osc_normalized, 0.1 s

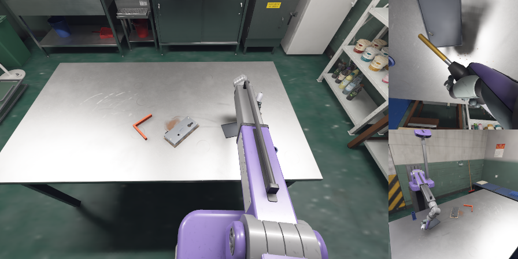R 705 -212 96, -47 -85 -23, 27 11 -96, 0, tips 37 65 101, 20 31 73, 5 29 74, -8 26 69, -20 27 69. Base. Head 1 55. Camera 29 172 894, 57 1 -82, 2 -100 0

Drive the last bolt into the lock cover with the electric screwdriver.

[0.010, -0.003, -0.026, 0.000, 0.000, 0.000, 1.00, 0.000, 0.000, 0.000, 0.000, 0.000, 0.000, 0.000, 0.000, 0.000, 0.000, 0.000, 0.000, 0.000, 0.000, 0.000, 0.000, 0.000, 0.000, 0.000, 0.000]
